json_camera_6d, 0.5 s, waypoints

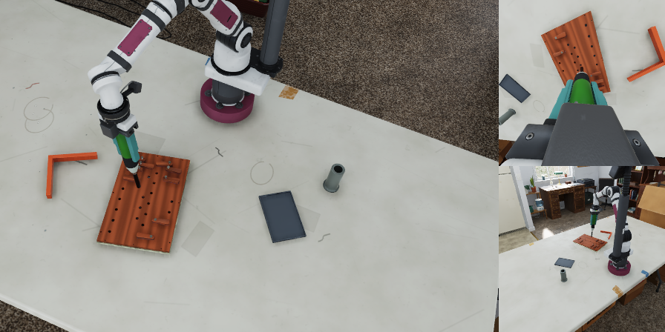R -297 -32 1276, 2 62 79, -85 -40 33, 34. Camera 1255, 11 -57 -82
{"arm": {"position": [-0.297, -0.032, 1.276], "rotation": [-0.521, 0.675, -0.522, -0.854, -0.401, 0.333], "gripper": 0.034}}

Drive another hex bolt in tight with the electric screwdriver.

{"arm": {"position": [-0.298, -0.057, 1.299], "rotation": [-0.593, 0.623, -0.510, -0.799, -0.538, 0.271], "gripper": 0.000}}
